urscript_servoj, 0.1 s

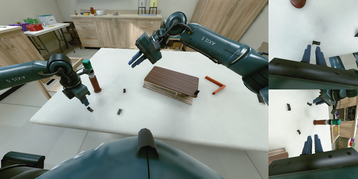R joints 90 25 -73 88 -70 66 -118, 484 56 220, 0 71 -70, 0 70 71, 9. L joints 89 72 -89 126 -91 90 27, 357 285 62, 0 0 -100, -46 -89 0, 16. Torso joints 257. Base. Head 6 45. Camera 110 9 428, 70 7 -71, 10 -99 0
servoj([1.5760, 0.4278, -1.2778, 1.5409, -1.2242, 1.1564, -2.0520]) # right
rq_move(233) # right
servoj([1.5455, 1.2509, -1.5507, 2.2014, -1.5813, 1.5761, 0.4708]) # left
rq_move(217) # left
set_torso([0.257])
set_base([0.000, 0.000, 0.0000])
set_head([0.1045, 0.7844])

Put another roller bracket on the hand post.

servoj([1.5347, 1.2562, -1.5540, 2.1992, -1.5896, 1.5609, 0.4641]) # left
set_head([0.1073, 0.7872])
